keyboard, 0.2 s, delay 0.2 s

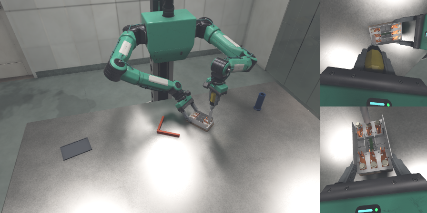R 196 916 976, 57 68 -46, -63 0 -77, 79. L 279 746 911, -1 100 0, -51 0 86, 33. Base. Camera 943, 0 65 76, 100 1 0

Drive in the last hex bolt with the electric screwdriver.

R> x10 L> d8 r1 w10 x33
